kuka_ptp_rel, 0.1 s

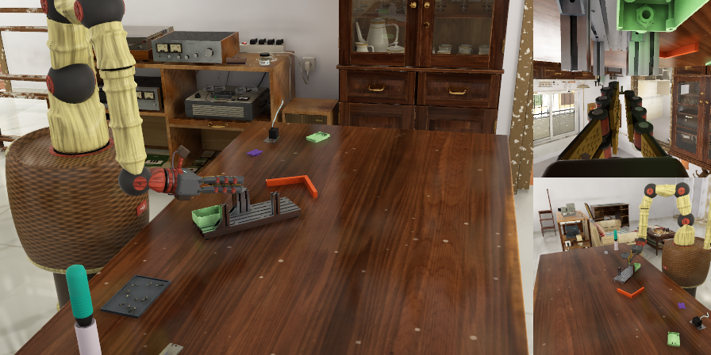R joints 37 13 66 97 98 74 1, 508 -31 123, 70 66 -27, -69 72 -5, 6. Torso joints 213. Base. Camera 1052 -1520 809, -27 88 -39, 96 27 -4

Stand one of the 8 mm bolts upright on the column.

PTP_REL {A1 -0.02, A2 0.27, A3 0.21, A4 -0.13, A5 0.00, A6 0.14, A7 -0.43}
GRIP(3.6)
